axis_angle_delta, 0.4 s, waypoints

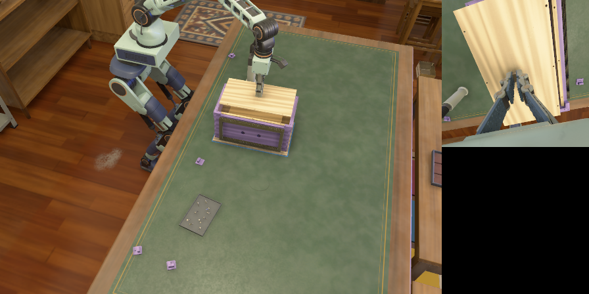R 620 -251 959, 0 -1 -100, 6 -100 1, 7. Base. Camera 840 -1383 2000, -20 60 -77, 95 31 -1

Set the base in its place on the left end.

position: 0.2 -2.4 -0.9; rotation: -0.71 -0.68 -0.17 1.9; gripper: 0.0
base: 0.0 0.0 0.0
